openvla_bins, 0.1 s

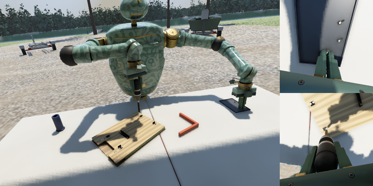R -16 -23 815, 8 90 43, -86 28 -42, 35. L 603 80 900, 9 93 36, 99 -11 3, 4. Base. Camera 534, -9 -90 -44

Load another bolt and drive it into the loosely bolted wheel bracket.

128 128 128 128 128 128 1 128 128 128 128 129 128 16 128 128 128
